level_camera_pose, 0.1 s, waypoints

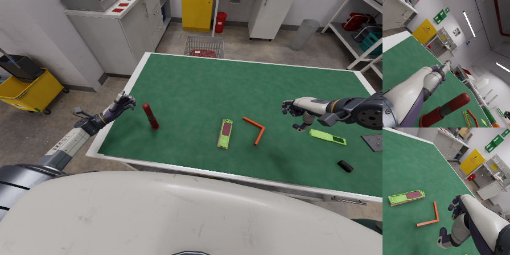R 375 414 270, 0 100 1, -28 -1 96, 30, tips 16 16 107, 16 78 107, 7 43 74, -10 40 66, -21 39 60. L -284 491 403, 100 0 3, 3 1 -100, 0, tips 64 -96 80, 23 -81 105, 5 -84 111, -13 -78 106, -32 -68 92. Base. Head 9 60. Camera 660, 0 87 50, 100 0 0
R594603318500600501472499596030t500500500i500500500m500500500r500500500l500500500 L429623351600500503503501400000t500500500i500500500m500500500r500500500l500500500 B500500500 E500500

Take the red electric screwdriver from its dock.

Rr500500499 L439622351600501502502501400000i499501499r500501500 E499500
